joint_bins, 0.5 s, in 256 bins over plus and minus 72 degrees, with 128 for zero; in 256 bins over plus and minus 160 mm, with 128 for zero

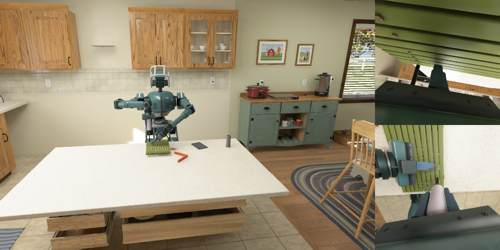R joints 97 36 -88 102 -84 94 -124, 450 -129 948, 1 0 -100, 17 -98 0, 33. L joints 87 10 -115 67 -30 38 -77, 506 -105 813, -10 -74 -67, 99 -13 0, 0. Torso joints 327. Base. Camera 2499 -85 1568, -95 14 -29, 15 99 0

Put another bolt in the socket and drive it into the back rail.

128 128 128 128 128 128 128 3 128 128 128 128 128 128 128 0 128 128 128 128
